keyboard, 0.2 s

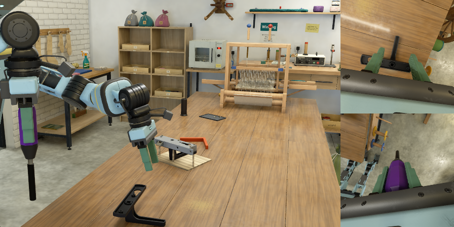R -286 237 762, 0 100 0, 28 0 -96, 34. L -52 434 1110, 25 97 -6, -24 0 -97, 55. Base. Camera 637, 0 24 97, 100 -1 0

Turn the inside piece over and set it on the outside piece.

R> d1 f10 s1 x34 L> f11
